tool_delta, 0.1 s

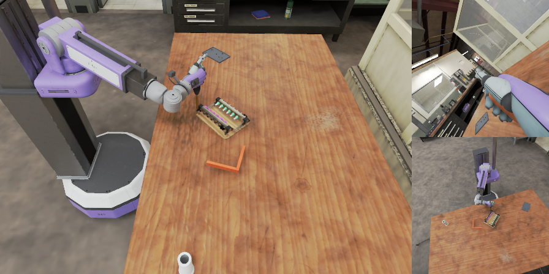R -51 641 980, -17 -3 99, 98 -7 16, 0, tips 66 95 80, 22 32 69, 5 31 69, -11 30 70, -28 37 72. Base. Camera 1655, 0 75 66, 100 0 0

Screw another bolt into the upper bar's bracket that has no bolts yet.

R497501500500499500500t499501500i500501494m500502494r500501495l500500498 B500500500
